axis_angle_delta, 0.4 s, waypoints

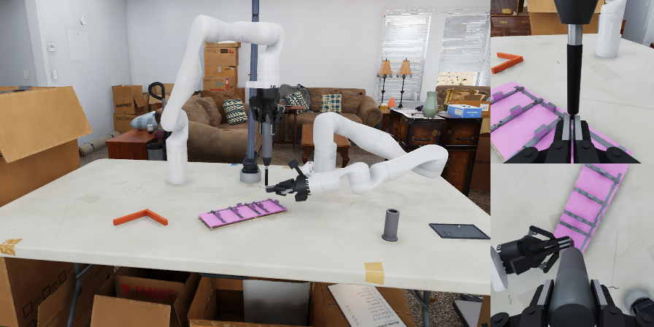R 341 99 315, 0 0 -100, -47 -88 0, 37. L 347 123 89, -25 -93 -26, -97 26 1, 2. Camera 1583 190 542, -95 -13 -28, -13 99 0

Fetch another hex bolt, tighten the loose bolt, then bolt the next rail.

right position: 0.0 -0.1 0.0; rotation: 0.00 0.00 -1.00 7.9; gripper: 0.0
left position: 0.0 0.0 0.0; rotation: -0.93 0.18 -0.31 0.1; gripper: 0.0
